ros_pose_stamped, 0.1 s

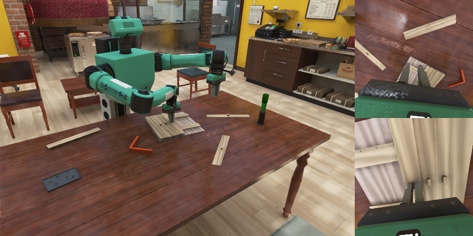R 355 93 36, 1 0 -100, -42 -91 -1, 7. L 632 151 275, 0 0 -100, -12 -99 0, 22. Base. Camera 1271 -939 747, -57 69 -45, 76 65 1
right_pose: {position: {x: 0.3554, y: 0.0935, z: 0.0364}, orientation: {x: -0.976, y: 0.217, z: -0.002, w: 0.002}}
right_gripper: {position: 0.0067}
left_pose: {position: {x: 0.6320, y: 0.1515, z: 0.2746}, orientation: {x: 0.998, y: -0.062, z: -0.001, w: 0.001}}
left_gripper: {position: 0.0217}
base: {forward: 0.0000, left: 0.0000, turn_left: 0.000}

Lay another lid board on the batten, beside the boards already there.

right_pose: {position: {x: 0.3553, y: 0.0946, z: 0.0346}, orientation: {x: -0.976, y: 0.217, z: -0.002, w: 0.002}}
right_gripper: {position: 0.0002}
base: {forward: 0.0001, left: 0.0001, turn_left: 0.000}
